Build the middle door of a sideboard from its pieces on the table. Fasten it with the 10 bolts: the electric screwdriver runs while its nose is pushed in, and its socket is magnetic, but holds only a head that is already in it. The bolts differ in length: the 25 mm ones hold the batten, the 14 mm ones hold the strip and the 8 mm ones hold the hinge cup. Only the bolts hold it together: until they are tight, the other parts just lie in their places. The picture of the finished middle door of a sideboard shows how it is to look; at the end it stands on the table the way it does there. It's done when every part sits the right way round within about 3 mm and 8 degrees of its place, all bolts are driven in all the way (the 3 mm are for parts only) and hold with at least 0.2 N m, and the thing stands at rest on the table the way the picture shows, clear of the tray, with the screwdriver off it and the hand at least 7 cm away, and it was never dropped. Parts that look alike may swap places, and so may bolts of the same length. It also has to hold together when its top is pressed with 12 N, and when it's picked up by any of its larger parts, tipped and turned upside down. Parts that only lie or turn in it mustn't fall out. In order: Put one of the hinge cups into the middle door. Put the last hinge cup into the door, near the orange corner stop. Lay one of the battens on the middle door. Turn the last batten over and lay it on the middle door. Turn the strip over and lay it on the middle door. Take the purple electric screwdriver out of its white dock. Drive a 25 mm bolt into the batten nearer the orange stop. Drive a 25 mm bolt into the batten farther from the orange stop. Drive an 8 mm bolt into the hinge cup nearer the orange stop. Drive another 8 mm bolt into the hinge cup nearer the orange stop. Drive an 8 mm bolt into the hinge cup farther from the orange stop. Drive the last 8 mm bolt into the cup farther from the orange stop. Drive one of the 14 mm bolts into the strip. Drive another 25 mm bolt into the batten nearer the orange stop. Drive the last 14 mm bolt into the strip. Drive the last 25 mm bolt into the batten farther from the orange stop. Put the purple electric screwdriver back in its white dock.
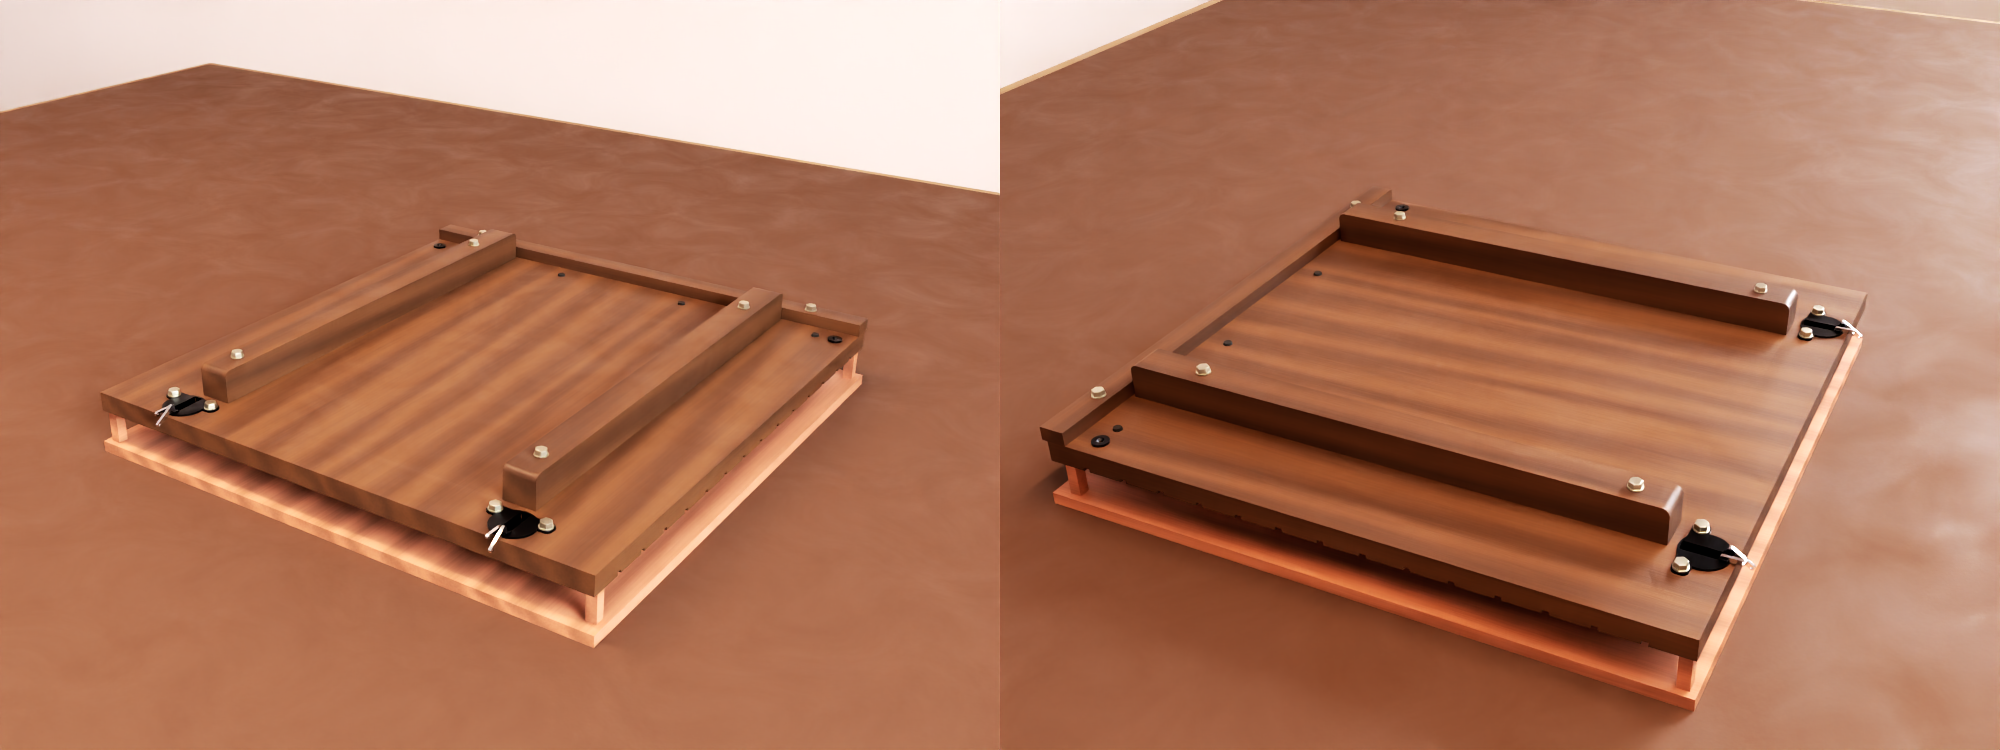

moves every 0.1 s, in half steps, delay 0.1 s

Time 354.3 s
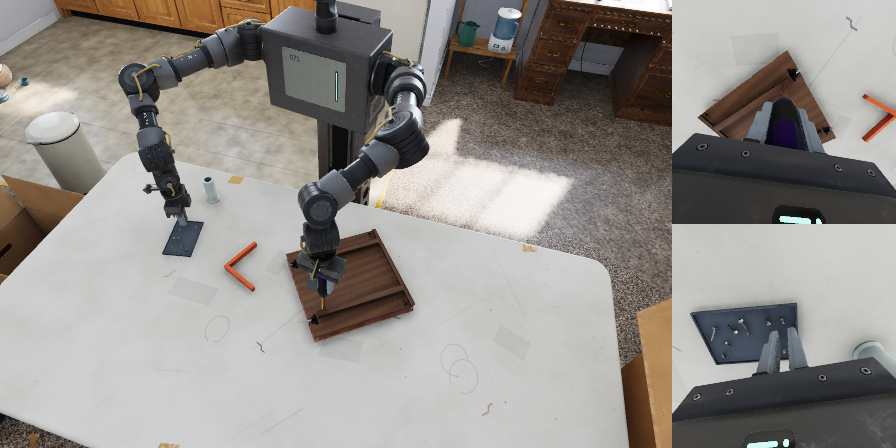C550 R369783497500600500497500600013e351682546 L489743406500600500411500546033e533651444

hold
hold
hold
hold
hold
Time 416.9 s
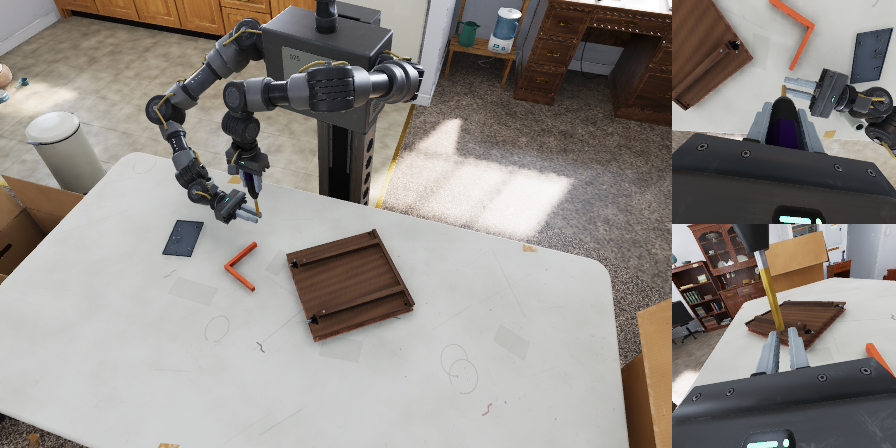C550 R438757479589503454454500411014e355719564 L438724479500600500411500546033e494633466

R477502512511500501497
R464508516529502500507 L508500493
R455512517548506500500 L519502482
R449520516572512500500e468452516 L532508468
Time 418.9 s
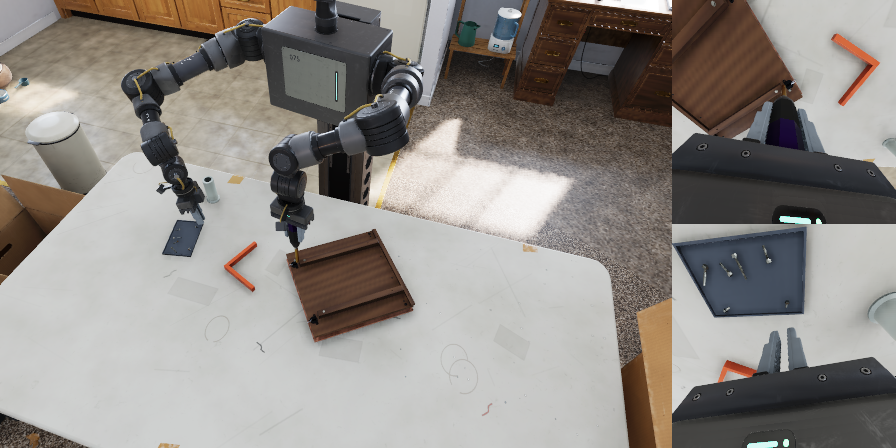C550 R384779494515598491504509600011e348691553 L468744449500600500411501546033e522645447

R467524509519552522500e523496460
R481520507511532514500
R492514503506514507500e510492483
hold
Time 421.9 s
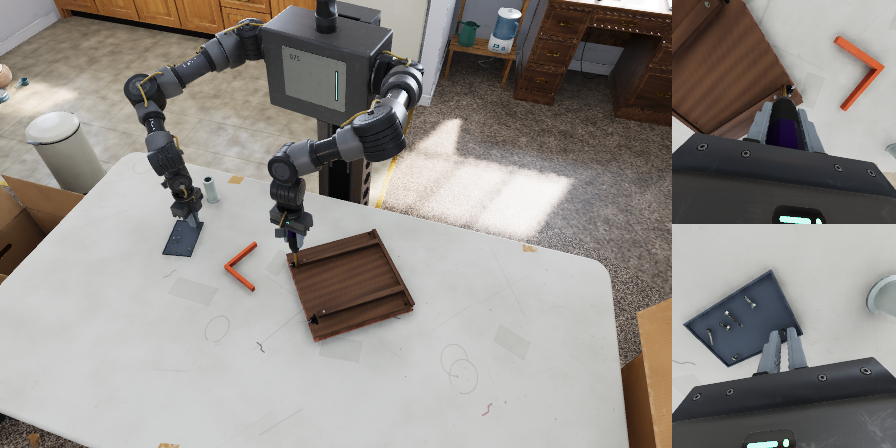C550 R378783496500600500535500594011e353689545 L467749448501600499411501546033e521649447

hold
L500498500
hold
hold
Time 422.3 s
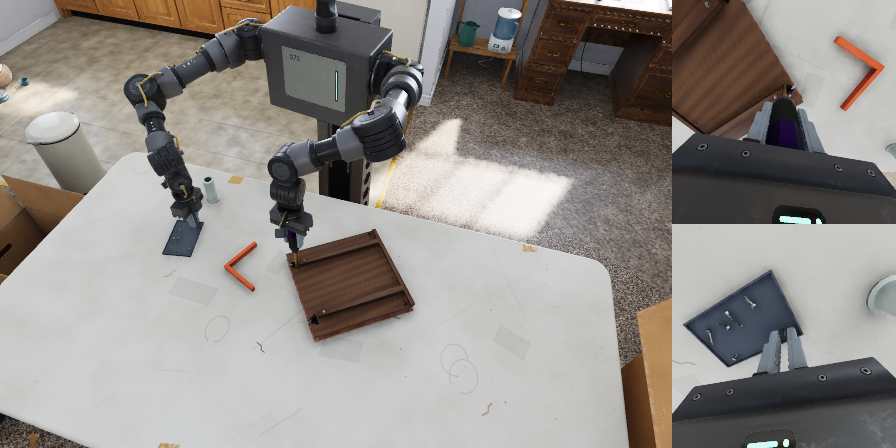C550 R378784496500600500535499594011e353690545 L468748447501600500411501546033e521649447

hold
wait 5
L499500502
L499506502
L500508500
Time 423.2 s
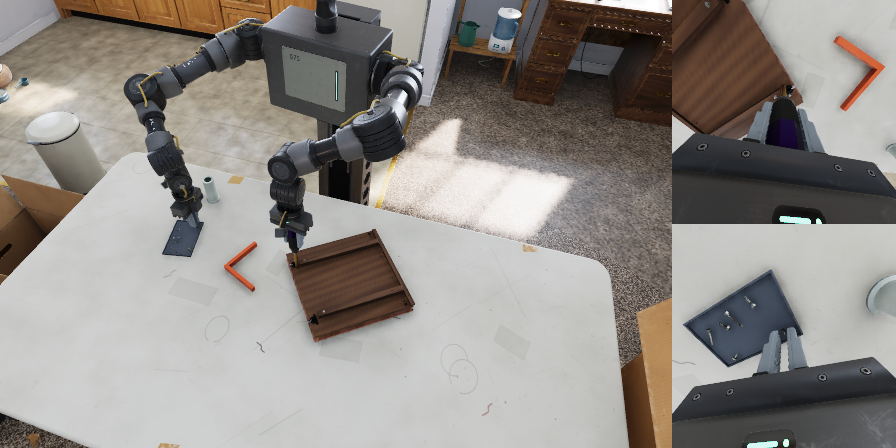C550 R378783496500600500535500594011e353689545 L467749448501600499411501546033e521649447

L500508500
hold
hold
hold
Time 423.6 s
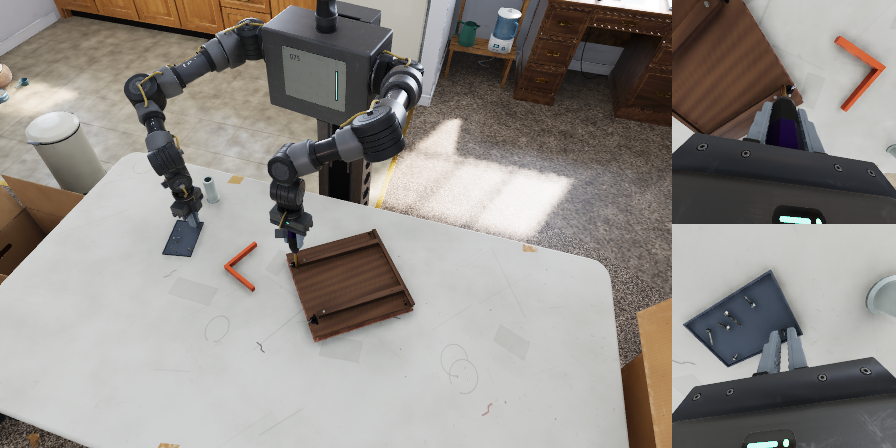C550 R378783496500600500535500594011e353690545 L467749448501600499411501546033e520650447

hold
hold
L502506501e508522493
L502508501
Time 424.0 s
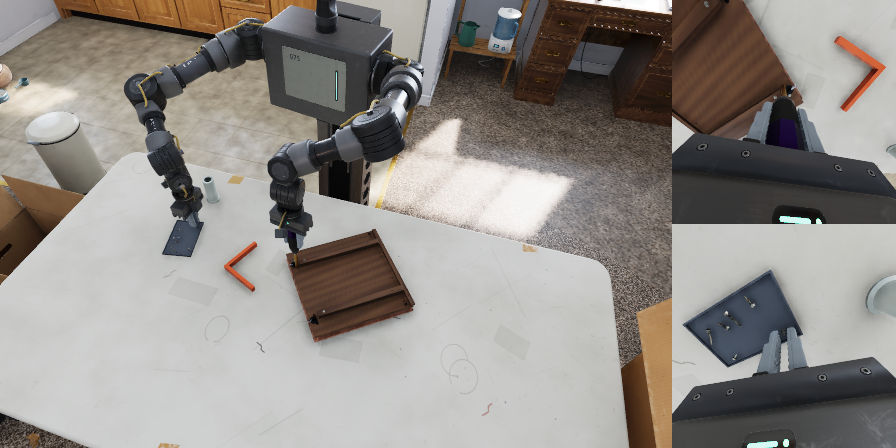C550 R378783496500600500535500594011e353690545 L467749448501600499411501546033e520650447

L500510500
hold
hold
R500502500500502500500
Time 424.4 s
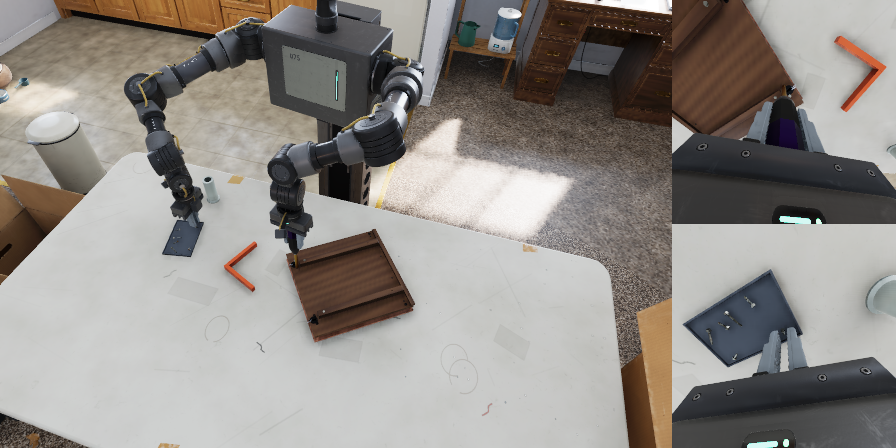C550 R378783496500600500535500594011e353689545 L467750448501600499411501546033e521652446

R501506498500504500500 L500508500
R501508498500506500500
R501510498500506500500 L502510501
R501510498
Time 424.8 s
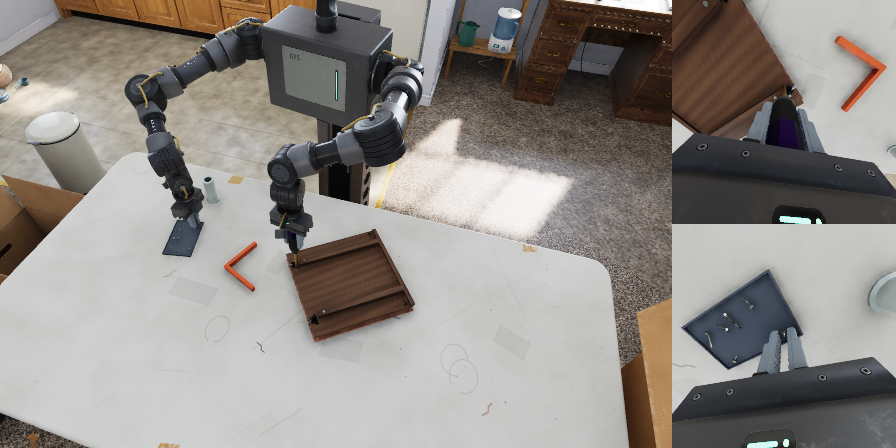C550 R378785496500600500538500592011e353690544 L467750448501600499411501546033e521652446

R500510500
R500510500
R498510499 L500508500
R501508498
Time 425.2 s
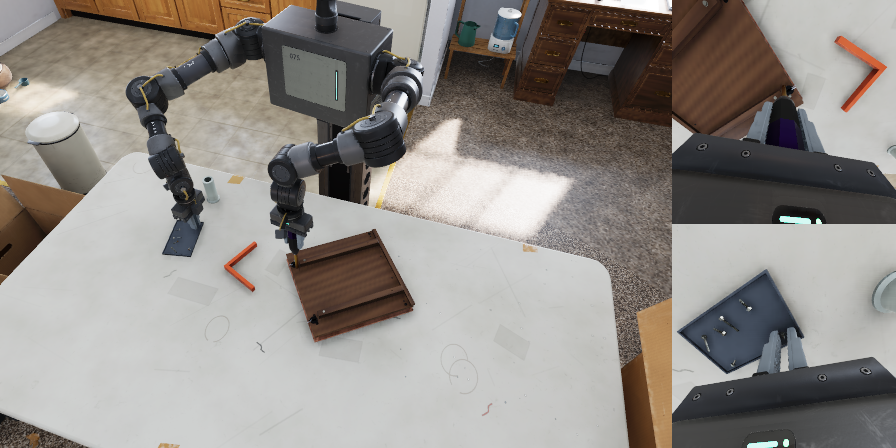C550 R378787496500600500539500592011e354692544 L468750448501600499411501546033e521652446

R501506498 L499510502
R500506500
R500506500
R500506500
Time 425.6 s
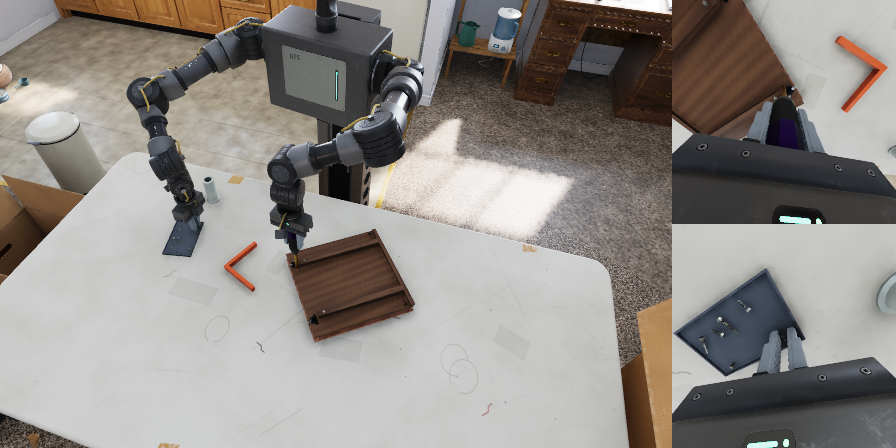C550 R378788496500600500539500592011e354692544 L467750448501600499411501546033e521653446

R500500500
L500510500
hold
hold
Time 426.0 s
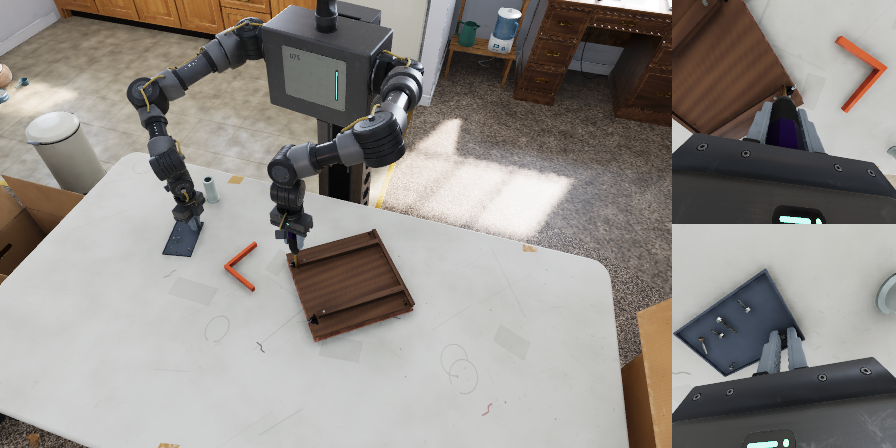C550 R378788496500600500539500592011e354693544 L467750448501600499411501546033e521653446

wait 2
R501500498500500500497
R501500498500502500508
hold
R498502499500500500500
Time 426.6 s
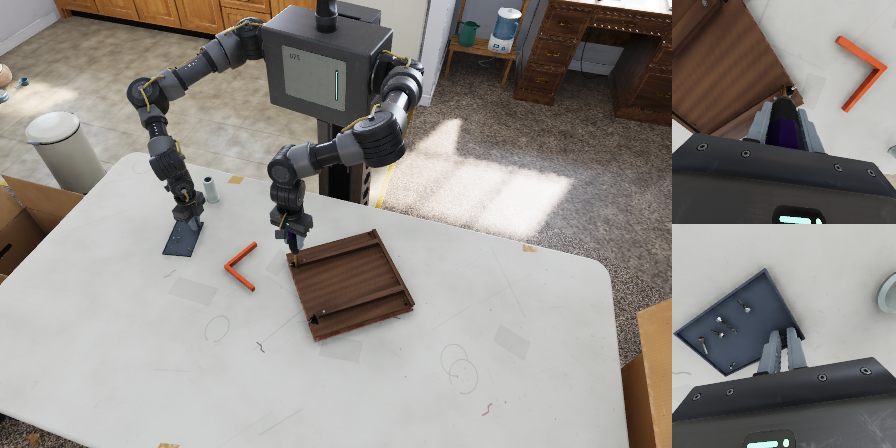C550 R379788496500600500540500592009e354693544 L467750448501600499411501546033e521653446

R498502499500500500497
R500500500500500500500
R500500500
hold
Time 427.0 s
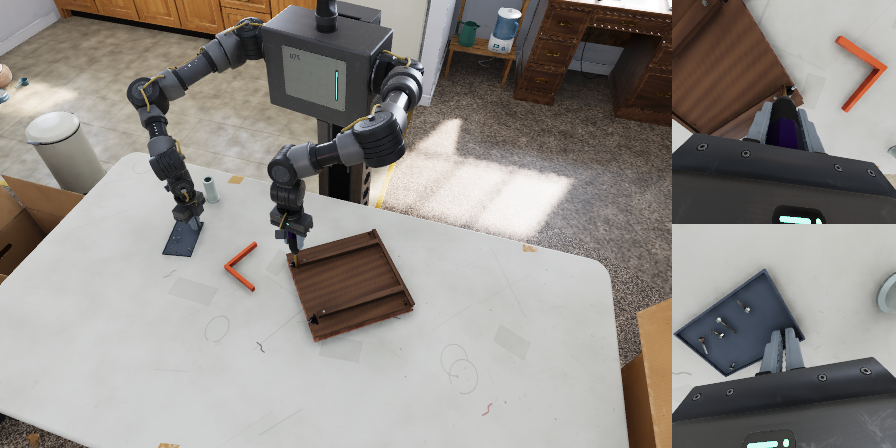C550 R379788496500600500539500592006e354693544 L467750448501600499411501546033e521653446

hold
hold
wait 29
L500508500
R498496499 L500506500
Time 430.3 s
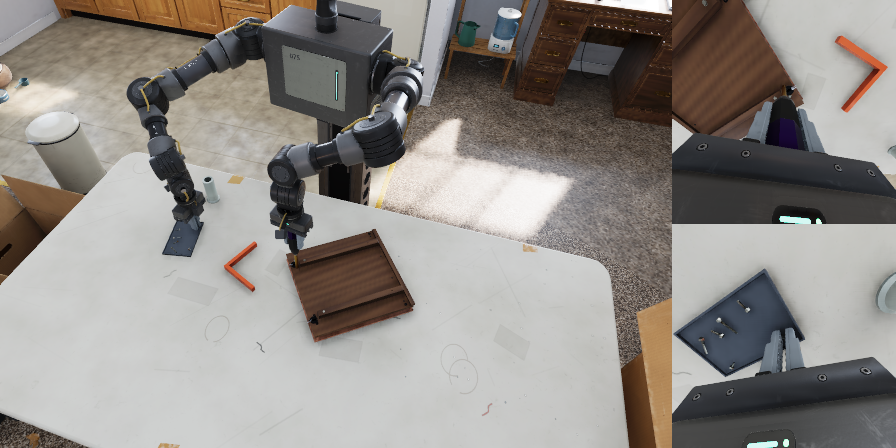C550 R378788496500600500539500592006e354693544 L467750448501600499411501546033e521653446

R496492498 L500502500
R493486497 L500494500
R487488499 L500480500
R483492499 L500462500
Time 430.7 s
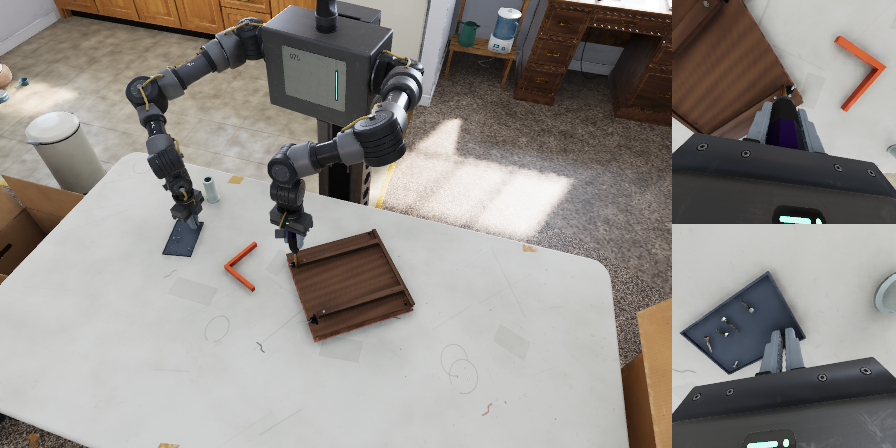C550 R377786495500600500539500592006e354692545 L468749448501600499411501546033e521652446

R481500498 L504438502
R486508498 L514432502
R491514500 L529436498
R497512501 L553446496
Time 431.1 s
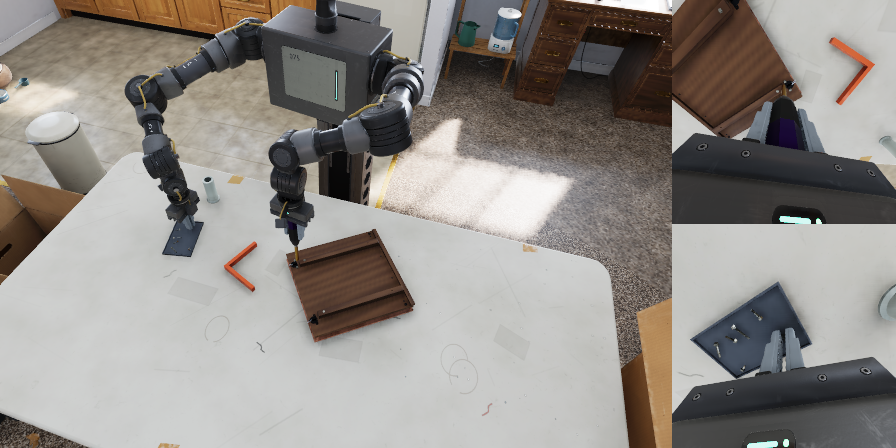C550 R374787495500600500540500592006e353691545 L469738448500600499411500546033e525645447

R500508500 L576460493
L592472491e589476497
R502500501500500500504 L598480492
L598484492
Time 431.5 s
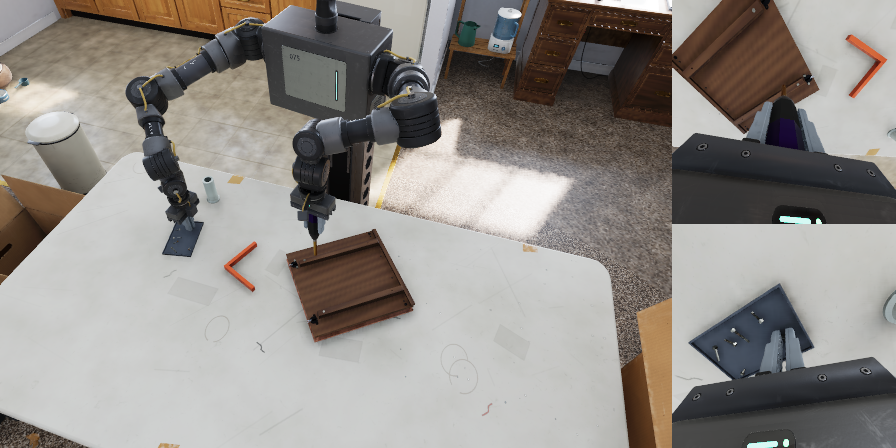C550 R374788495500600500539500592006e353692545 L485730446500600499411500546033e540639446

R500500500 L596486493
L598484492
L596484491e595494517
L586486491
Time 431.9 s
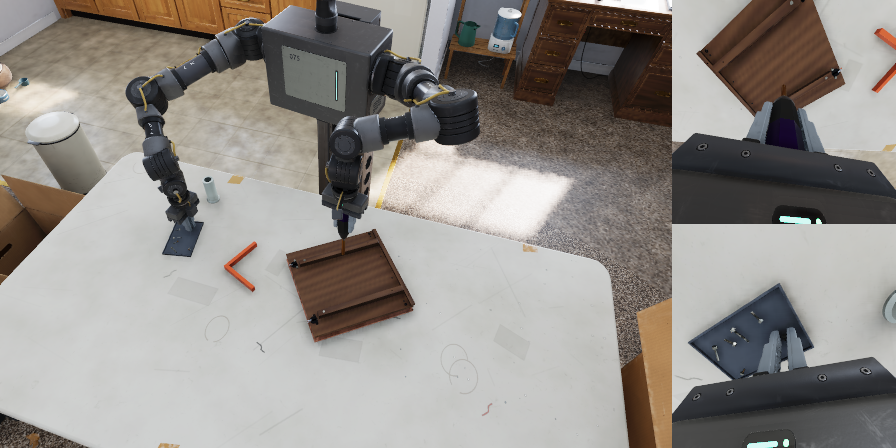C550 R374788495500600500539500592010e353692545 L506727444500600500411500546033e560638447

R500498500 L566490495
R499494502 L545492498
R500488500 L527494499
R503484497
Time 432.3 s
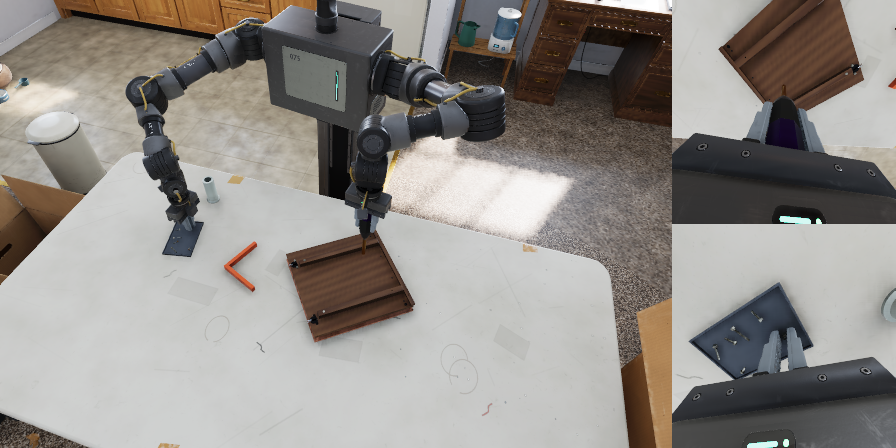C550 R374787495500600500539500592010e353692545 L519726443500600500411500546033e575638451

R511482496500500500497
R516484494
R517490492500500500508
R514496493
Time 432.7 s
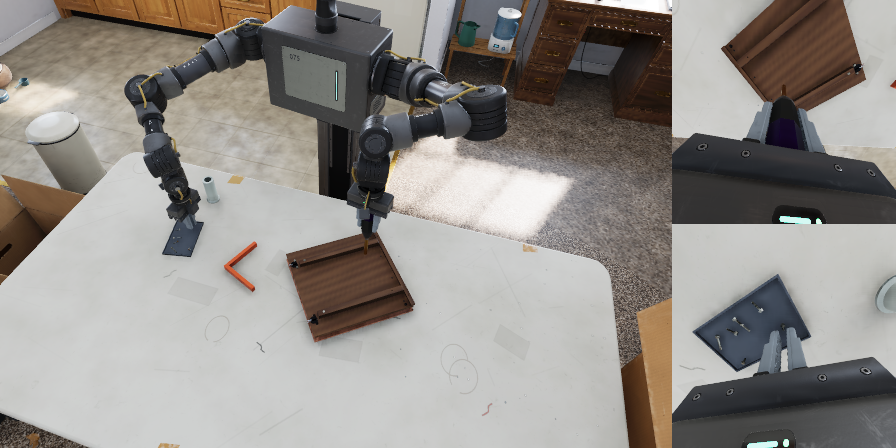C550 R376784494500600500540500592005e353690544 L519726443500600500411500546033e576638451

R511498496
R504500500
hold
hold
hold
